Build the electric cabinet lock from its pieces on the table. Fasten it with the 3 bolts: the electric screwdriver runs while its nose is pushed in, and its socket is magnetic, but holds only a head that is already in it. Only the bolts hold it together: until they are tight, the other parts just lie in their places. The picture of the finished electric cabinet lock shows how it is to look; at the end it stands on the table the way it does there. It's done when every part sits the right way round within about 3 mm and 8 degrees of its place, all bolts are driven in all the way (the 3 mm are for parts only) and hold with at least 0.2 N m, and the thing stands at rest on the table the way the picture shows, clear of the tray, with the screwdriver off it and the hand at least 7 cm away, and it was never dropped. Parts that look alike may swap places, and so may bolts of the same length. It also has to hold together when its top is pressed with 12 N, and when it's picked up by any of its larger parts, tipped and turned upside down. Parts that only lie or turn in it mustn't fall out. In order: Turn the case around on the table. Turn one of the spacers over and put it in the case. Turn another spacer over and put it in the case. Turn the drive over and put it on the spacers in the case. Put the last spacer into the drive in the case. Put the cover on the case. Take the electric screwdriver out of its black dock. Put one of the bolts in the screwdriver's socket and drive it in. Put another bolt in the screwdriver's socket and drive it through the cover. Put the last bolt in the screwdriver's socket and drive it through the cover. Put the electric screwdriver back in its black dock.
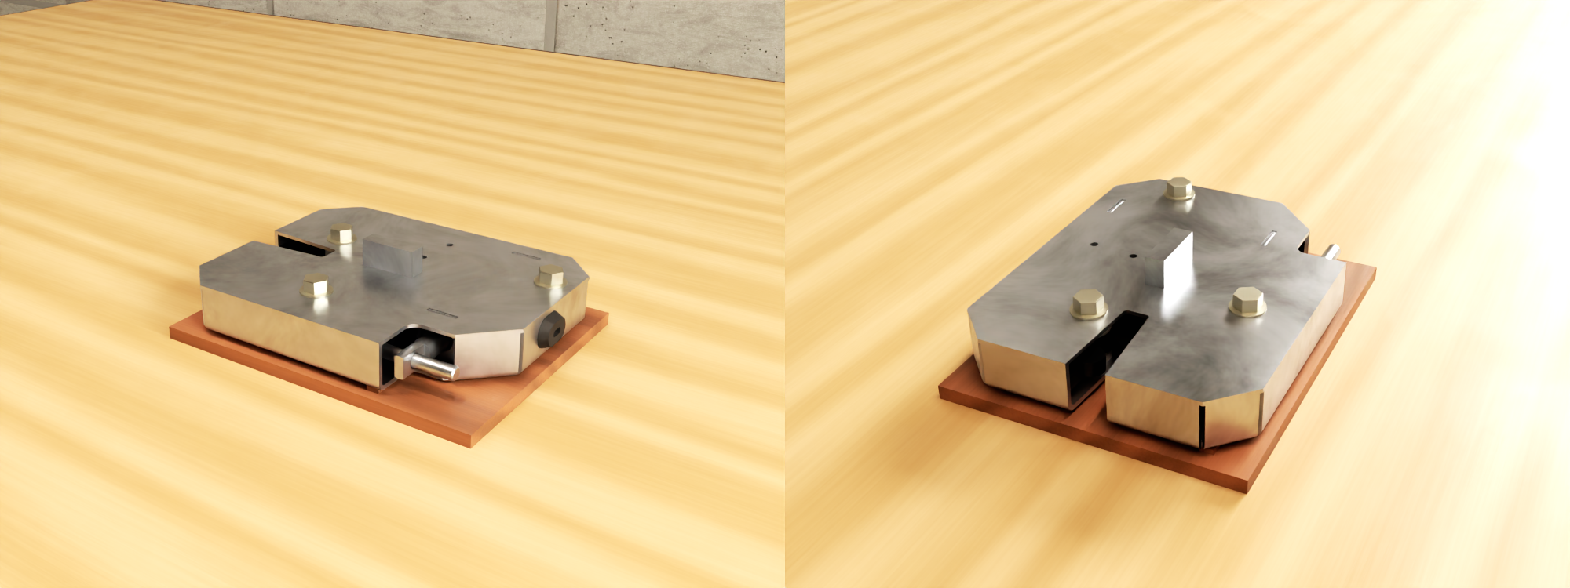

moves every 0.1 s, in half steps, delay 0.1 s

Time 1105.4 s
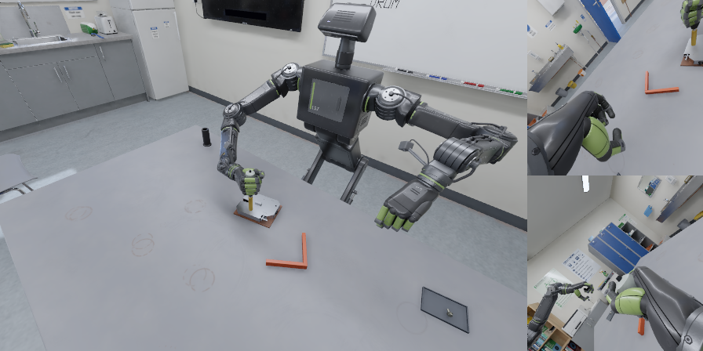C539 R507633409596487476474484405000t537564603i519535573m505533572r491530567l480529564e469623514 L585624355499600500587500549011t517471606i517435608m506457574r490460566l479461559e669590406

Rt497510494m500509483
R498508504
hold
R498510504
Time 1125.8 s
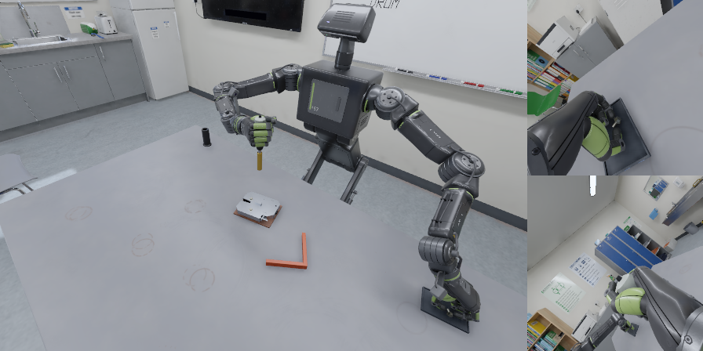C539 R515583409596487476474484405000t537565603i520535573m505533572r491530567l479529564e459600517 L635681325502600498416502553009t517470606i518436607m506457574r490460566l479461559e654611400

L500502502
Lt500497501i500503501
Rt497510493 Lt500496501i500505501
hold
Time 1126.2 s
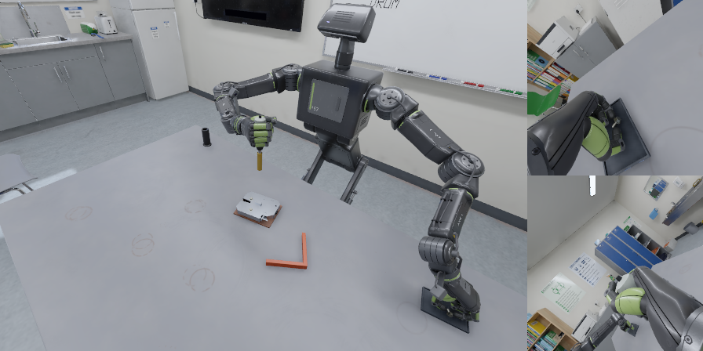C539 R515583409596487476474484405000t537564603i520535573m505533572r491530567l480529564e459600517 L635681325502600498416502553008t517469606i518437608m506457574r490460566l479461559e654611400

L500500504t501497500i501505500
Li501505500
Lt500498500i500505500
Rr500513483 Lt500503500i500504500
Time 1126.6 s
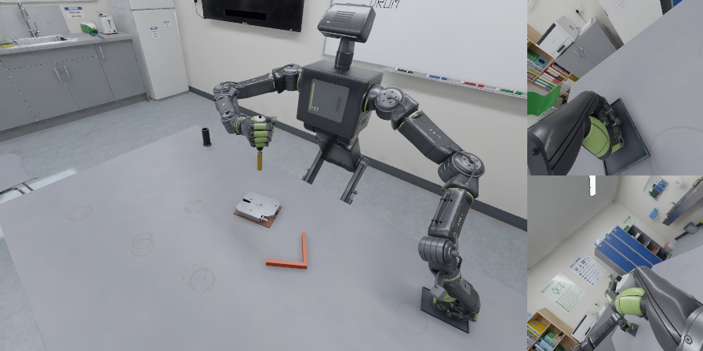C539 R515583409596487476474484405000t536565602i520535573m505533572r491530567l480529564e459600517 L635681325502600498416502554001t518466606i519443607m506457574r490460566l479461559e654611400

Li500504500
Li500504500
Lt500496499i500502499m500500499r500500499
Lt501491497i501505497m500500497r500500497l500499498
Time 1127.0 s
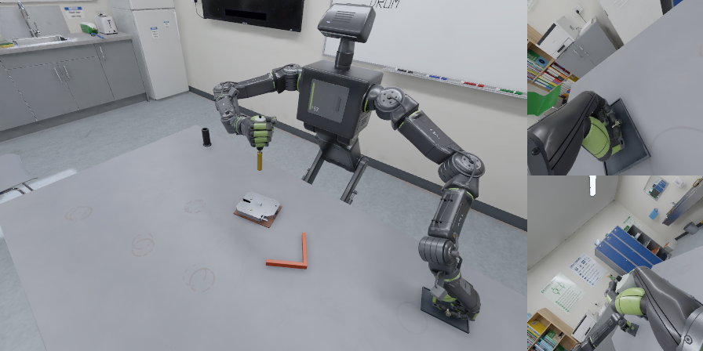C539 R515583409596487476474484405000t536565602i520535573m505533572r491530567l480529564e459600517 L635681325502600498416502553001t517468606i519447607m506457574r490460566l479461559e654611400

Lt501486494i502509494l501500497
Ri501507479 Lm500500497r500500497l501500497
Li502510494m500500497r500500497l501500497e494550519
Rt497509495 Lt501491496m500500497r500500497
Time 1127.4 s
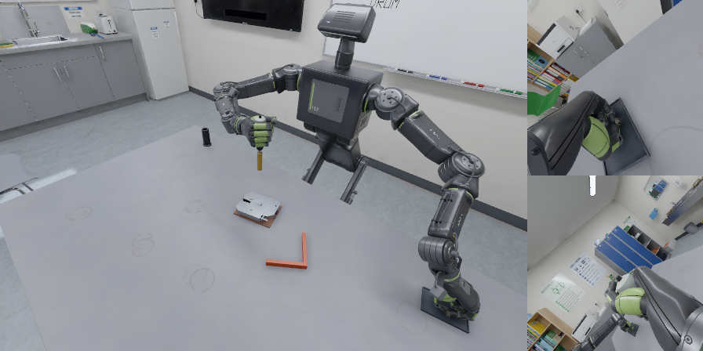C539 R515583409596487476474484405000t536565602i519535573m505533572r491530567l480529564e459600517 L635681325502600498416502554000t517462604i519448607m506457571r490460563l480461556e654611400

Lt502491496i502511494m500500497r500500497l500500498
Lm500500497r500499497l500500498
Lm500500497l500500498
Lm500500497r500499498l500499498
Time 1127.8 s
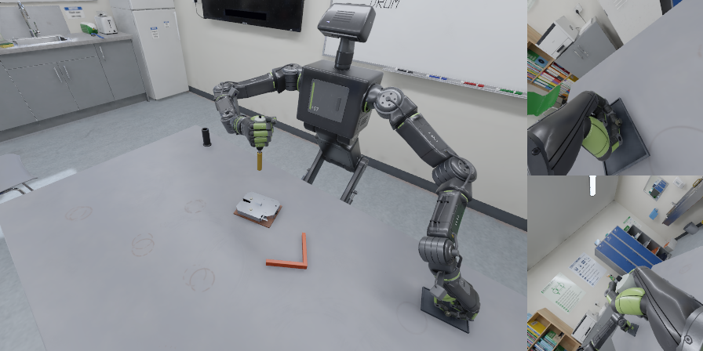C539 R515583409596487476474484405000t536565603i519535573m505533572r491530567l479529564e459600517 L635681325501600498416502554000t517462605i520448607m506457567r490460559l479461554e654617403

Lm500500497r500499498
Lm500499498
Li502510493r500499499l500499499
Lm500499499r500499499
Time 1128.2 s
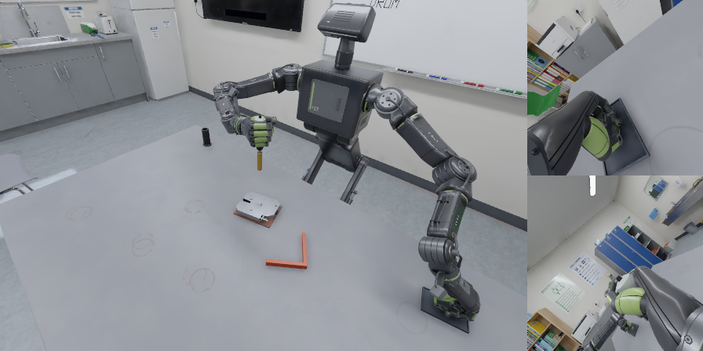C539 R515583409596487476474484405000t536565603i519535573m505533572r491530567l479529564e459600517 L635681325502600498416502554000t517463605i520448607m506456564r490459557l479460552e654617403

Lm500499499l500499499
Ri502507479l498509484 Lr499499499
Lr499499499
Rt498510494
hold
Rl499510484
hold
Rt497510493
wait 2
Lt502491497
hold
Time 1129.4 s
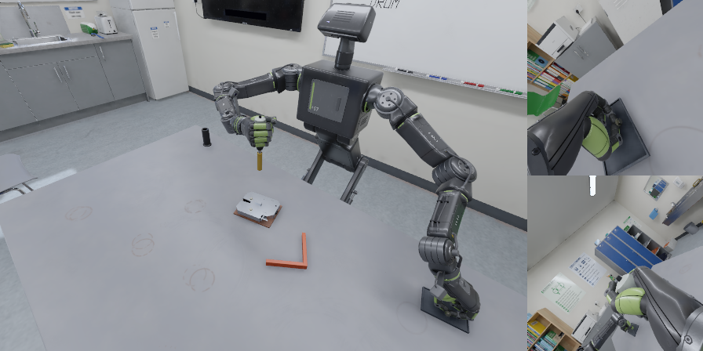C539 R515583409596487476474484405000t537565602i520535573m505533572r491530567l480529564e459600517 L635681325502600498416502554000t517463605i519448607m506455562r490457556l478459551e654617403

hold
R498496504500500500500 L502498504
R493494509494500495500 L502488502
R484492516489500491500 L502478502500502502500
